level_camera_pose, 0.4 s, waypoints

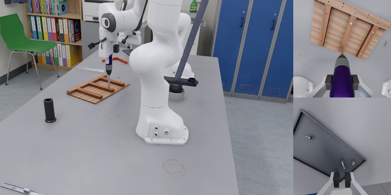R -114 594 2148, 0 100 0, -91 -1 42, 10. L -175 444 1341, 2 100 -1, 19 0 98, 35. Camera 632, 2 44 90, 100 -5 0
R472649787500600500409499542010 L456611585502600499519500598035

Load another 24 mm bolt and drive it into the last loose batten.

R471653787500600500405500531010 L456612585501600499519500598000
